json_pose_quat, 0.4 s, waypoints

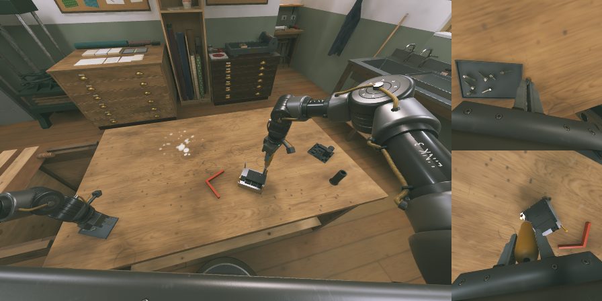R 607 -198 218, 1 -1 -100, -75 67 -1, 35. L 324 550 61, 7 -10 -99, -28 -96 7, 4. Base. Camera 127 3 800, 66 2 -75, 3 -100 0
{"right": {"position": [0.607, -0.198, 0.218], "rotation": [0.005, -0.409, 0.913, -0.006], "gripper": 0.035}, "left": {"position": [0.324, 0.550, 0.061], "rotation": [0.043, 0.988, -0.140, 0.044], "gripper": 0.004}, "base": [0.000, 0.000, 0.000]}

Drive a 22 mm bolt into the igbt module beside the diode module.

{"right": {"position": [0.607, -0.197, 0.215], "rotation": [0.005, -0.410, 0.912, -0.003], "gripper": 0.000}, "left": {"position": [0.351, 0.447, 0.069], "rotation": [0.136, 0.960, -0.211, 0.126], "gripper": 0.000}, "base": [0.000, 0.000, 0.001]}
